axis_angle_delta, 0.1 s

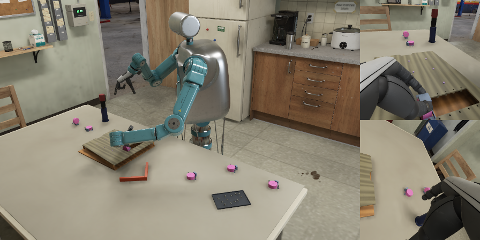R 463 -95 244, 0 0 -100, 100 0 0, 72, tips 15 -12 123, 15 105 124, 6 44 74. L 452 247 70, -44 -52 -73, -75 66 -3, 5, tips 15 -33 124, 16 -62 125, 7 -45 65. Base. Camera 260 1728 899, -7 -90 -43, -100 9 -3

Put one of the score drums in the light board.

right thumb: 0.0 0.0 0.0; index: 0.0 0.0 0.1; middle: 0.0 0.0 0.0
left position: 0.1 0.0 -0.6; rotation: 0.23 -0.90 -0.37 0.1; gripper: 0.0; thumb: 0.1 -0.5 -0.1; index: 0.1 0.6 -0.2; middle: 0.0 0.0 -0.1
